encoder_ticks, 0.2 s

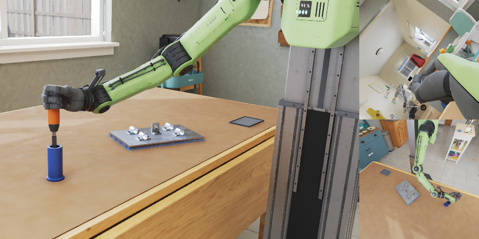R joints 1 45 59 41 133, 542 -471 238, 71 70 8, 69 -72 11, 0, tips 35 65 102, 21 40 65, 6 39 65, -10 37 58. Torso joints 770. Base. Camera 1218 356 466, -80 -54 -25, -57 82 5
2056,2561,2722,2510,3563,0,35,65,102,21,40,65,6,39,65,-10,37,58,770,0,0,2048

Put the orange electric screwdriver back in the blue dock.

2051,2566,2732,2503,3566,0,34,65,102,22,47,58,6,47,60,-10,45,55,755,0,0,2048
